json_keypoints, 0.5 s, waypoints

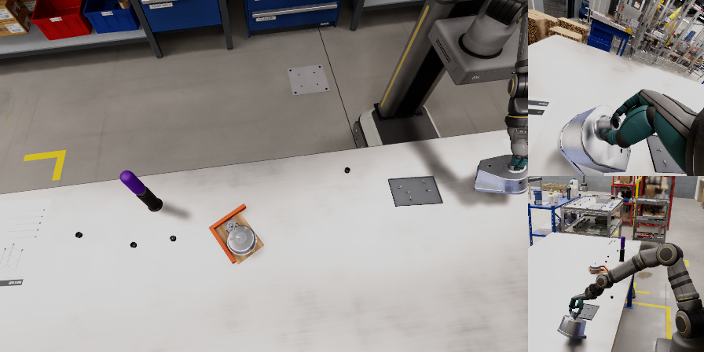R 558 -145 132, 17 35 -92, 89 -45 0, 13, tips 14 22 104, 13 56 105, 5 38 53. Base. Camera 881 -872 870, -46 2 -89, 12 99 -4
{"arm": {"points": [537.2, -186.8, 242.6, 543.5, -137.8, 132.0, 572.7, -152.7, 131.9], "thumb": [14.3, 21.7, 104.3], "index": [12.7, 56.4, 104.7], "middle": [5.4, 37.9, 52.6]}, "base": [0.0, 0.0, 0.000]}

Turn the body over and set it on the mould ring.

{"arm": {"points": [499.8, -259.8, 233.6, 521.8, -196.0, 133.8, 539.6, -205.2, 133.9], "thumb": [12.7, 37.9, 99.9], "index": [14.8, 42.4, 100.5], "middle": [5.4, 38.0, 52.5]}, "base": [0.0, -0.1, 0.000]}
